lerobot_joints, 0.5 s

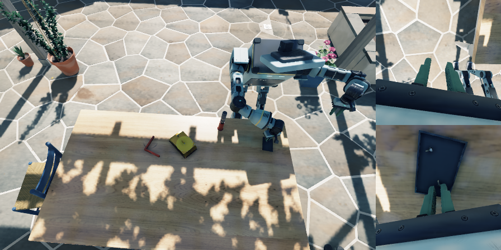R joints 109 6 -94 75 -99 83 -126, 531 16 787, -1 0 -100, 28 -96 -1, 11. L joints 122 74 -67 115 96 -107 -152, 441 394 1039, 15 0 -99, -23 -97 -3, 30. Torso joints 374. Base. Camera 1254 -565 2187, -50 -3 -86, -6 100 0
{"right_j1.pos": 108.8, "right_j2.pos": 6.4, "right_j3.pos": -93.9, "right_j4.pos": 75.1, "right_j5.pos": -98.9, "right_j6.pos": 82.7, "right_j7.pos": -126.5, "right_grip.pos": 10, "left_j1.pos": 122.3, "left_j2.pos": 74.4, "left_j3.pos": -67.2, "left_j4.pos": 114.9, "left_j5.pos": 96.2, "left_j6.pos": -106.5, "left_j7.pos": -152.0, "left_grip.pos": 27, "t1.pos": 373.5, "forward.pos": 0.0, "left.pos": 0.0, "turn_left.pos": 0.0}

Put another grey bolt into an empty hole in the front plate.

{"right_j1.pos": 108.4, "right_j2.pos": 6.5, "right_j3.pos": -94.1, "right_j4.pos": 74.8, "right_j5.pos": -99.1, "right_j6.pos": 82.4, "right_j7.pos": -126.9, "right_grip.pos": 10, "left_j1.pos": 122.3, "left_j2.pos": 74.4, "left_j3.pos": -67.2, "left_j4.pos": 114.9, "left_j5.pos": 96.2, "left_j6.pos": -106.5, "left_j7.pos": -152.0, "left_grip.pos": 27, "t1.pos": 373.5, "forward.pos": -0.1, "left.pos": -0.1, "turn_left.pos": 0.0}
